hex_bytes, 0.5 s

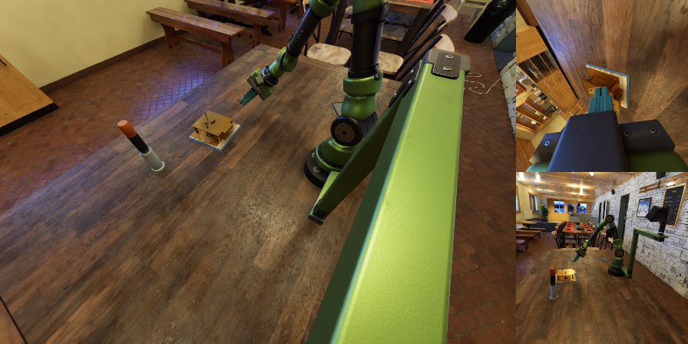R -56 425 629, -70 71 3, 66 67 -35, 2. Camera 534, 0 83 55, 100 0 0

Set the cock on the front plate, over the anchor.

6977948B36B88343A3FFF
